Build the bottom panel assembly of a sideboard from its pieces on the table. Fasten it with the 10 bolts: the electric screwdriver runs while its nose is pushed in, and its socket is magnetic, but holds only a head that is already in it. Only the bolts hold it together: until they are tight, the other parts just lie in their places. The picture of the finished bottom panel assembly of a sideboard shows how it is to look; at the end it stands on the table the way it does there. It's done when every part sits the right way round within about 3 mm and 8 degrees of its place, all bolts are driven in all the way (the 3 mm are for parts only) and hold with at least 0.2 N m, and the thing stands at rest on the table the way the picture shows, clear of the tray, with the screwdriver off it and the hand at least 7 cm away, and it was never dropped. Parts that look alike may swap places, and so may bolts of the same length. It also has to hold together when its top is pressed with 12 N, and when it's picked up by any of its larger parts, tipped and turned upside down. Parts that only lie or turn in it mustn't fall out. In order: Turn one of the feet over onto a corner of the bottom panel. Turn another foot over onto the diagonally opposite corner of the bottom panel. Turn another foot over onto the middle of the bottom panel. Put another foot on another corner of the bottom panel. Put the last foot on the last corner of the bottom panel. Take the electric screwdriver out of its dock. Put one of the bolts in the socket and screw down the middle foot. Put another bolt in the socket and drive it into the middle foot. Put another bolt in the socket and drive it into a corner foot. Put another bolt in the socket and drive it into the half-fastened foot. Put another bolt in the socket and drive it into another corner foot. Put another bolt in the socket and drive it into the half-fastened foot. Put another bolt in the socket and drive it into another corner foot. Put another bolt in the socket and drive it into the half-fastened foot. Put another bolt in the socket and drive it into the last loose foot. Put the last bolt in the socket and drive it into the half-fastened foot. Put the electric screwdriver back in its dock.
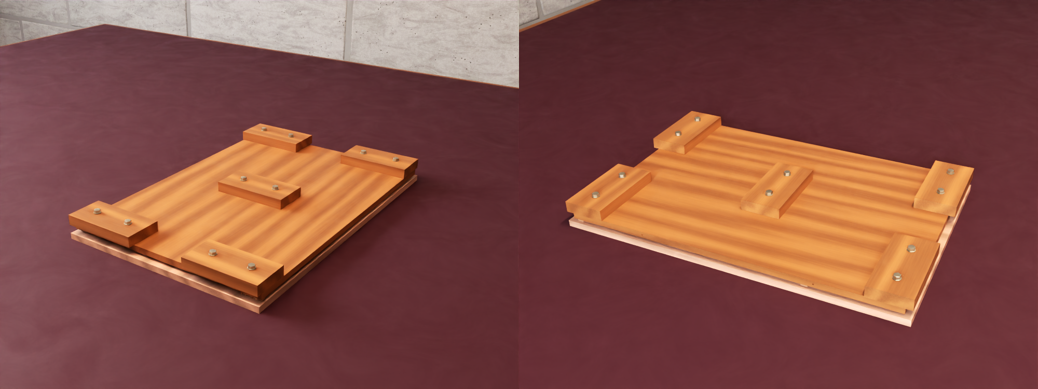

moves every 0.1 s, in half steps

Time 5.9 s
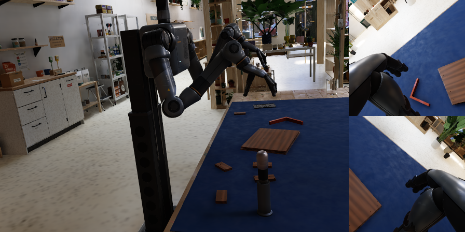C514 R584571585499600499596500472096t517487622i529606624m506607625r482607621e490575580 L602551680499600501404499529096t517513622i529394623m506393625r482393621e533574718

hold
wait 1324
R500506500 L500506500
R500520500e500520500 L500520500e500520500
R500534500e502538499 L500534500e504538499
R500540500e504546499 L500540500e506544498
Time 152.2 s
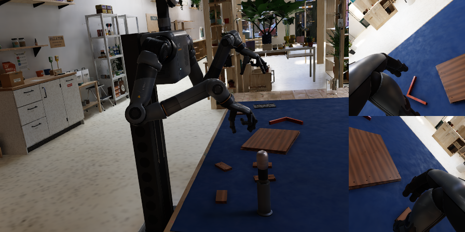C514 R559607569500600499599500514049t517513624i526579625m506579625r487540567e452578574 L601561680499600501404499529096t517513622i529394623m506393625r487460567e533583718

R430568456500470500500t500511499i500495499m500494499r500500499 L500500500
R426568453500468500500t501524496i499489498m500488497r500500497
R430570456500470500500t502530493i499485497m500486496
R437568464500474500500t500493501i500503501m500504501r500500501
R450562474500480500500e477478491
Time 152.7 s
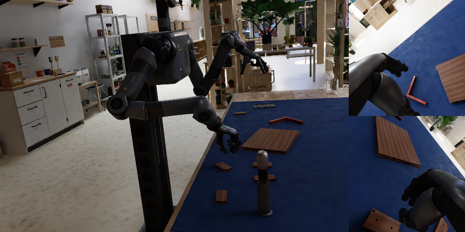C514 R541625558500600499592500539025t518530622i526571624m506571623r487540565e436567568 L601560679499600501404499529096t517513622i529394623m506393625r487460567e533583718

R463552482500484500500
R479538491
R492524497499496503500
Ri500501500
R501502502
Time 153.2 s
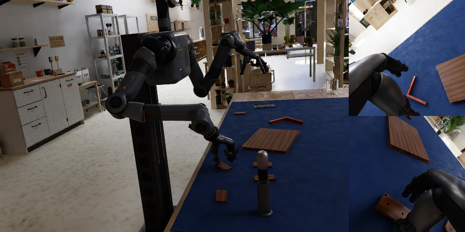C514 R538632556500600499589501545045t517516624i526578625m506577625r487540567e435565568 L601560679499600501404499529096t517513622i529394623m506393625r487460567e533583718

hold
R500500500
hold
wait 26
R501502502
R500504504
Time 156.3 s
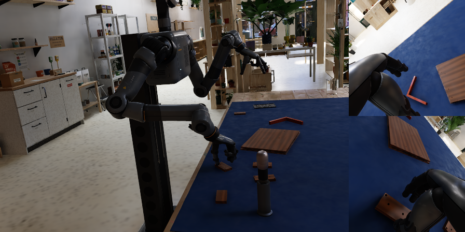C514 R538633557500600499589501545046t517515624i526578625m506577625r487540567e435565568 L601560679499600501404499529096t517513622i529394623m506393625r487460567e533583718

R500506504
R498508505
R496508506501500497500
R496508506
R498508505
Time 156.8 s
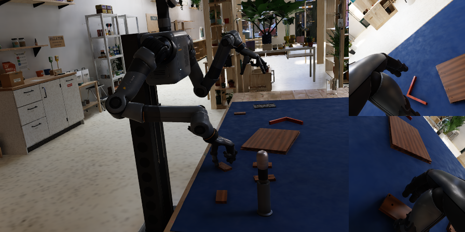C514 R537635558501600499590500545046t517515624i526578625m506577625r487540567e434565569 L601560680499600501404499529096t517513622i529394623m506393625r487460567e533583718

R498508505
R498508501
R498510501
R500512500
R500510500
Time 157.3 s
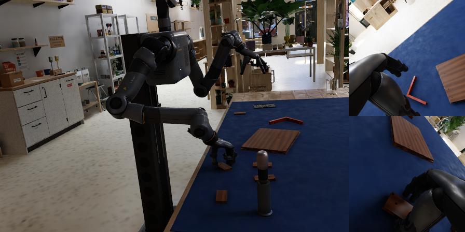C514 R537638558501600499590500545046t517515624i526578625m506577625r487540567e434566569 L601560680499600501404499529096t517513622i529394623m506393625r487460567e533583718

R500508500
R500508500
R500508500
R500500500
Rt499501500
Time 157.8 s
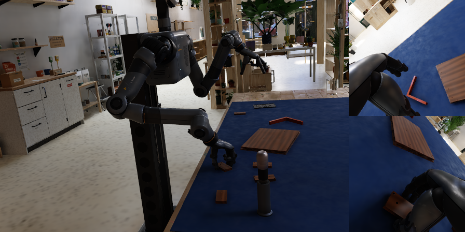C514 R537638558500600499590500545046t517515624i526578625m506577625r487540567e435566569 L601561680499600501404499529096t517513622i529394623m506393625r487460567e533583718

hold
hold
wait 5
Rt500505500i500495500m500495500
hold
Rt500505500i499494500m500495500
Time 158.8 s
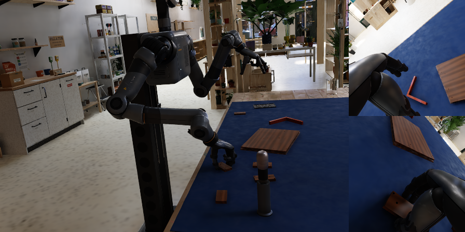C514 R537638558501600499590500545040t516518624i526574625m506574625r487540567e435566569 L601560680499600501404499529096t517513622i529394623m506393625r487460567e533583718

Rt500505500i499494500m500495500
Rt500505500i499494500m500495500
Rt501500500i500497500m500495500
Rt501503499i500498499m500499499
Rt501508499i500497499m500498499r500500498
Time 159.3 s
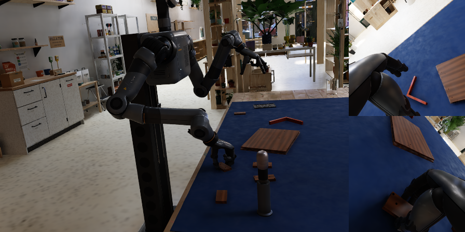C514 R537638558501600499589500545034t517519624i526570625m506569625r487540567e435566569 L601560680499600501404499529096t517513622i529394623m506393625r487460567e533583718

Rt501513498i500495499m500497499r500500497
hold
Rt501512498i499493499m500495499r500500497
Rr500500497
hold
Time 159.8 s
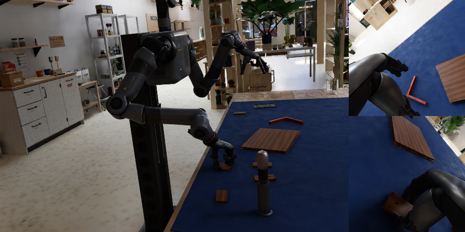C514 R537638558500600499589500545032t517521624i526570625m506570625r487541562e435566569 L601560680499600501404499529096t517513622i529394623m506393625r487460567e533583718

Rm500495498r500500497
hold
Rr500501497e496474463
Rt500512498
R499502498r500501498
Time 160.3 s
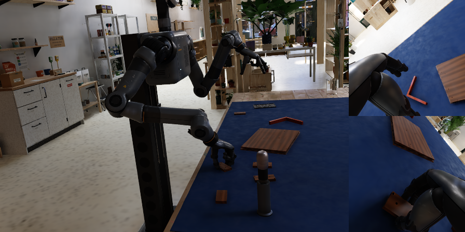C514 R537638558500600499589500545032t516521624i526569625m506570624r487541558e434563565 L601560679499600501404499529096t517513622i529394623m506393625r487460567e533583718

Rr500501498
hold
Rr500501499
Rt501512498
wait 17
Rt502512498
hold
hold
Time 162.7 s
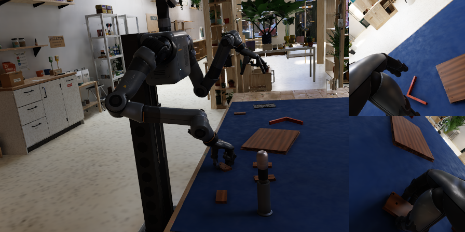C514 R537638558500600499590500545032t516521624i526569625m506570624r486543556e434563565 L601560680499600501404499529096t517513622i529394623m506393625r487460567e533583718

hold
hold
hold
hold
Rt501512498
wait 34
Rm500496499
hold
hold
hold
Rm500495499
hold
hold
hold
hold
hold
hold
hold
hold
hold
hold
hold
hold
hold
hold
hold
hold
hold
hold
R500498500 L504500500497500499500t500495501i500504501m500505500
R500492500 L511502500495502498500t500496501i500502500m500502500r500500499
R501482502 L523506500490504495500t500490503i500505502m500506501r500500497
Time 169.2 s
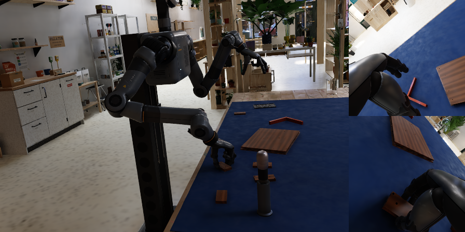C514 R537637558501600499590500545032t516521624i526569625m506570625r486543556e434563564 L603561679501600498405501530096t517510623i529397624m506396625r487460566e533583718

R504470505501500502500 L539510502482506492500t500487503i500506502m500507500
R512460510504502505500 L555512505477508490500t500500501i500501501m500502500r500500501
R524454519509504507500 L567512508472510487500
R537454529516506509500 L574512508468510484500e490502502
R547458538522510513500 L574514508466510483500e492498518
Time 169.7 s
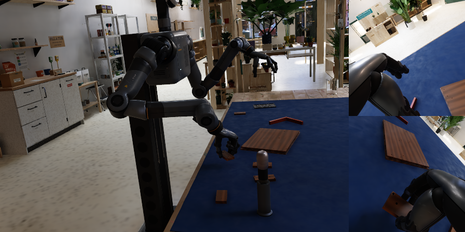C514 R543626564495600508591501541032t516521624i526569625m506570625r486543556e437563562 L620564680510596474409519536092t517507623i529399625m506399625r487460567e530584716

R556462547525512516500 L567512508466512483500
R561468554528512517500 L558512506466512485500
R564470557529512519500 L549512500468510484500e495502498
R569468557529512519500 L540512498468510484500e490500512
R570468559531512518500 L530512499466510483500e486500514
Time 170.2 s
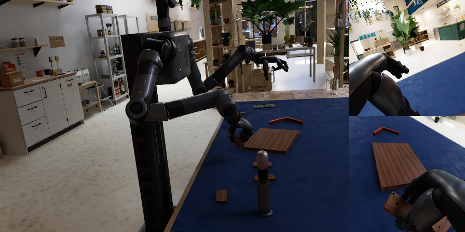C514 R559617580480592535594509532032t516521624i526569625m506570625r486543556e455571559 L634566680518582446417543536092t517508623i529399625m506399625r487460567e529584719

R564468561530514516500 L522514500466512483500
R562468562528514517500 L515516501466512485500e489504498
R564466561531512518500 L509516496466510485500e488502509
R565466559531512518500 L502516495467510487500
R564466557528514517500 L494518496467512487500e485502501
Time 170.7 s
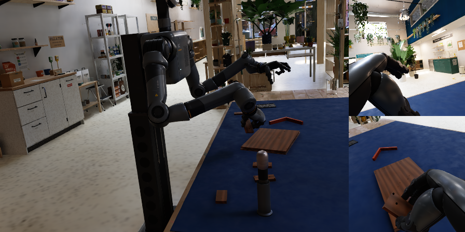C514 R576608597471574561595518524032t516521624i526569625m506570625r486543556e476578561 L636569679521558422428564528092t517508623i529399625m506399625r487460567e526585720

R564466557528514517500 L485516493466512485500e482502505
R563466559531512518500 L476516492468510484500e478502504
R564466561531512518500 L469516491469512486500e478504500
R563466559528514517500 L466516489467512487500e483504496
R561466560528514517500 L468516484469512486500e486504492
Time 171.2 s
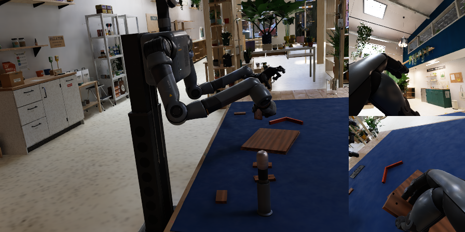C514 R593598614468549581594529519032t516521624i526569625m506570625r486543556e494580569 L629573676519530406440579513092t517508623i529399625m506399625r487460567e520586720

R561466560531514518500 L472512478472510489500e491502493
R562468562531514518500 L479510474479508491500e497500497
R562470562528514517500 L489510470487506494500e503500503
R563468564528514517500e549488522 L496506472492504497500e507498508
R563468564529514519500e550480507 L498504477e505498509
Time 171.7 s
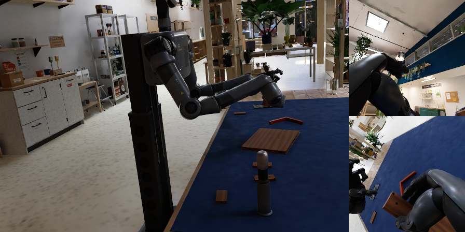C514 R609588632472519594590541518032t516521624i526569625m506570625r486543556e509578578 L625575669515515402447584505092t517508623i529399625m506399625r487460567e520586720

R561470564529514519500e548474497 L499502485
R558472563528514517500m500495498e546476502
R554474558528514517500e542476503
R549476554525512516500e540476504
R537484541518510513500e531478503
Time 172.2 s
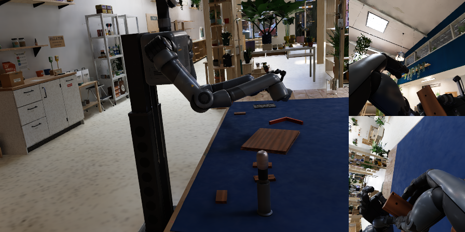C514 R624580649481491598584550520032t516521624i526569625m506570624r486543556e522571579 L625575668515515402446584505092t517508623i529399625m506399625r487460567e520586720

R525490527511508506500e522484502
R514494514506506504500
R506498504503502501500
hold
R500500500
hold
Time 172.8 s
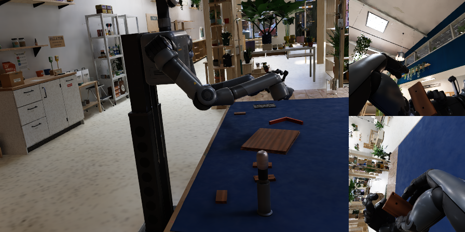C514 R627579652484487598583552520032t516521624i526569625m506570624r486543556e525569580 L625575668515515402446584505092t517508623i529399625m506399625r487460567e520585720

hold
hold
hold
hold
hold
hold
L500500500
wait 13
Rt502512498
hold
hold
hold
hold
hold
hold
hold
hold
hold
hold
hold
hold
Rt501512498
hold
hold
hold
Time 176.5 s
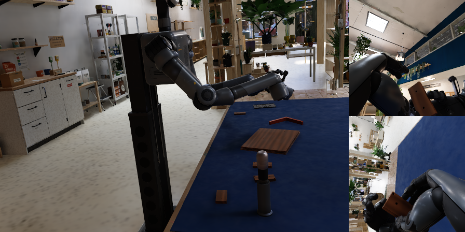C514 R627579652484487598583552520032t517521624i526569625m506569624r486543556e525569580 L625575668515515402446584505092t517508623i529399625m506399625r487460567e520585720

hold
hold
Rm500496499
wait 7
L499500498498500501500e502500506
L499502492e502498510
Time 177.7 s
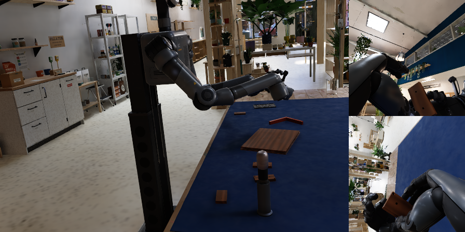C514 R627579652484487598583552520032t516521624i526569625m506570625r486543556e525569580 L625575667515515402446584504092t517508623i529399625m506399625r487460567e520585720

L500506483497498499500e502498510
L499508475496498500500
L499508468
L502506467498498501500t500499501e503502492
L503506473t500493501i500503500m500505500
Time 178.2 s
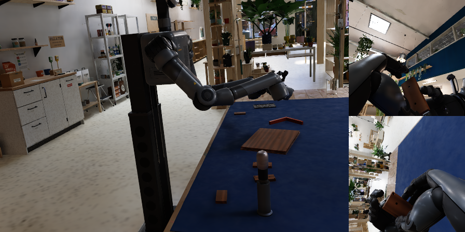C514 R627579652484487598583552520032t516521624i526569625m506570625r486543556e525569580 L626577660516512402446584501092t517508623i529399625m506399625r487460567e521586720

L503504480i500503500
L501502487t500495500i500502499
L501500491t500497499i500498498m500505500
Lt500497500i500496498m500505500
Lt500496500i501494498m500505500
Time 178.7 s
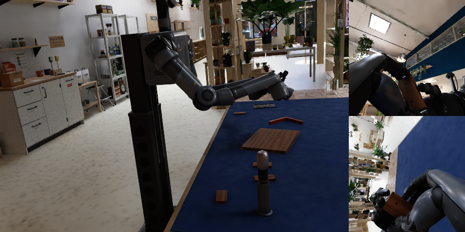C514 R627579652484487598583552520032t516521624i526569625m506570625r486543556e525569580 L626578657517512402446584501076t517499624i528406627m506407625r487460567e522586718

Lt500495500i501491498m500505500
Lt499500500m500505500
Lt500499500i501494499m500501500
Lt500494501i500499500m500502500r500500499
Lt501489501i500503501m500503500r500500497
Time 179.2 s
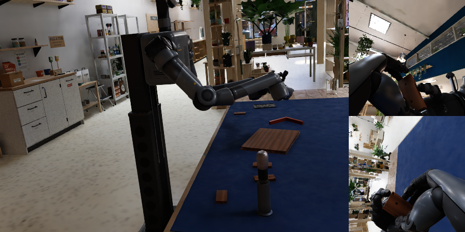C514 R627579652484487598583552520032t516521624i526569625m506570625r486543556e525569580 L626578658517512402446584501077t517498624i529399625m506409625r487460566e522586719

Lt500488500i500504501m500505499
Ri500493498 Lt500490500r500500497
Ri500493498 L500500500m500506499r500500497
Ri500493498 Lt500492500i500501500m500507500r500500497
Lr500500497
Lr500500497
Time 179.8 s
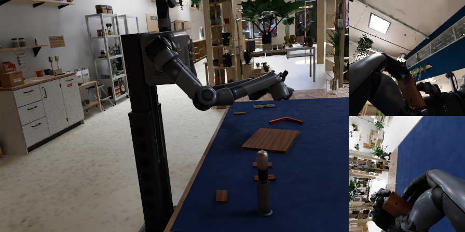C514 R627579652484487598583552520032t517521624i526569625m506570625r486543556e525569580 L626578657517512402446584501073t517496624i528404626m506408625r487460560e522586718

hold
Rt500511498 Lr500499497
hold
hold
Lr500499499
hold
Lr500499499
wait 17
Rm500495499
hold
hold
hold
hold
hold
hold
hold
hold
hold
hold
Ri500494499
hold
Rt500510498m500496499
Rt500504499i500497499m500498499
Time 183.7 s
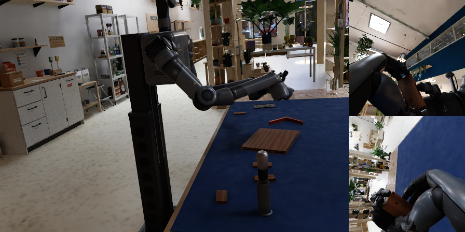C514 R627579652484487598583552520032t516521624i526570625m506570625r486543556e525569580 L626578658517512402446584501074t517496624i528404626m506408625r486457556e522586718

Rt500499500i500500499m500501500
Rt500499500i500501500
Rt500498500i500502500m500502500
Rt500498500i500502500m500502500 Lt500490500i500501500m500508499
Rt500496500i500505500m500505500
Rt500491500i501510500m500510500r500499505
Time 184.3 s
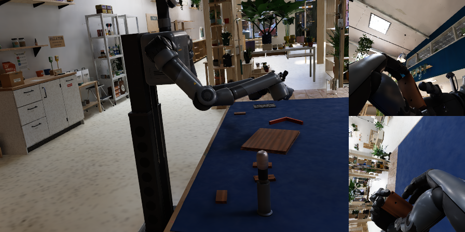C514 R627579652484487598583552520041t516517624i526574625m506574625r486543556e525569580 L626578658517512402446584501072t517495624i528405626m506408624r486457556e522586718

Rt500493500i501509500m500510500r500497506 Lm500508500
Rr500498507
Rr500499505
Ri500501500r500500504
Rr500500503
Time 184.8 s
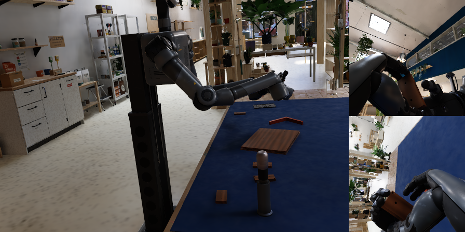C514 R627579652484487598583552520055t516511624i527582625m506583625r487540565e525569580 L626578658517512402446584501072t517495624i528405626m506407625r486457556e522586718

hold
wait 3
R500500494 L499500503
R500500483498502501500t501502500i500498500m500498500
R499504464494504502500t501505500i500496500m500495500 L496502506504498500500
R495508446491504505500 L491506505510498503500e488496526
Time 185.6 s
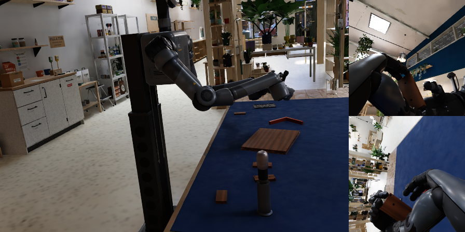C514 R627580648486489598583553518052t517512624i527581625m506581625r487540567e524569577 L626578658517513402446584502072t517495624i528405626m506407625r486457556e521586719

R484516431488508507500i500498500m500498499 L488512502517498504500t500492500
R475522424482510509500t500507499i500496500m500497499r500500498 L487520494524496506500
R467526419475512514500t500511499i500494500m500495499r500500497 L485528482530494510500
R462524418472516515500t500499500i500499500m500500501r500500501e448490430 L482534475534494511500
R459524419472516515500i500502500r500500502 L482534469536494510500
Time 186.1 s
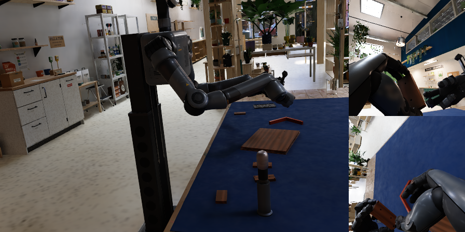C514 R621586627497507600578562498037t517522623i526575625m506575624r487540565e513569562 L622585655519536409439577519072t517495624i528405626m506408625r486457556e517583730

R456522425472516515500m500503500 L483534468536494510500
R461522431473514514500 L484532470534494511500
R466520440475512512500 L485532472531494509500
R469520441476512511500 L485530472528496506500e512488519
R468520439475514514500 L487530471528496506500t500491500m500509499
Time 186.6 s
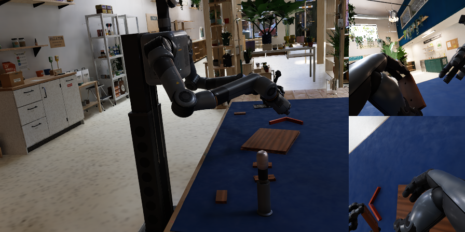C514 R611593609508532594568567471046t517515624i526578625m506578624r487540567e501565550 L618595647518563425432563537072t517495624i528405626m506408625r486457556e521576743

R466522434473516514500 L486532469533494509500
R461526427472516515500 L485534467536492510500
R458528424470516516500 L484534470536492510500
R456528425470516516500 L485536472536492510500
R458526424470516516500 L487538473538492509500
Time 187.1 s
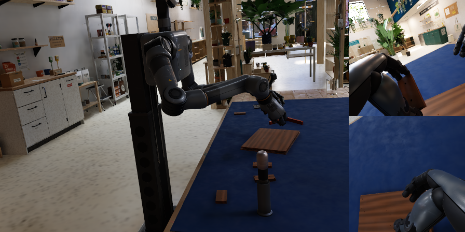C514 R601600589516557580552564444046t517515624i526578625m506578624r487540567e492561543 L614605639514585449424542549072t517495624i528405626m506408624r486457556e515585724

R459528426470516516500 L489538470538492509500
R462530429472516515500 L488536468536494510500e525504465
R465532430472516515500 L487538466536494510500e545496489
R467530429470516516500 L489540470536494510500e554494490
R465530426470516516500 L489540470531494509500e545496477
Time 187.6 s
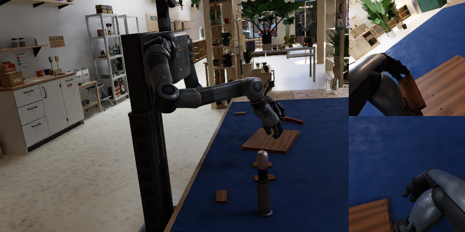C514 R592609568517579559534551421046t517515624i526578625m506578624r487540567e486556539 L611616632507598480418517554072t517495624i528405626m506408624r486457556e522586715

R462532423470516516500 L489540472529496508500e542494475
R460532423470516516500 L489540476524498506500e537492484
R462532423470516516500 L492540486517498504500
R464530428470516516500 L495536493510498503500
R463528431470516516500 L498528494
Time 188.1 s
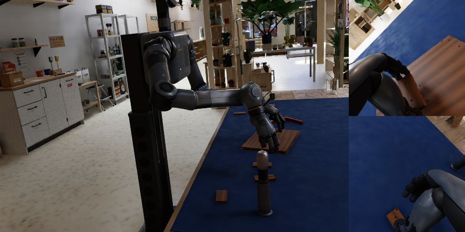C514 R582618546512594532514530406046t517515624i526578625m506578624r487540567e484554537 L608627627501600500416501554072t517495624i528405626m506408624r486457556e529585710

R465530430470516516500e506496498 L499518498
R467532429472516515500 L500510500500500500500
R471534436473516514500
R474538450476514511500
R481536462482510509500
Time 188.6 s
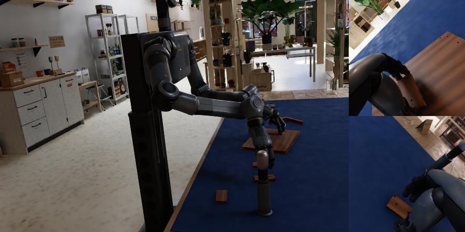C514 R573627528502600506498506400046t517515624i526578625m506578624r487540567e485555538 L608630627501600500415501553072t517495624i528405626m506408624r486457556e529585709

R487532473488506507500 L499500503
R494524485
R498516494
hold
hold
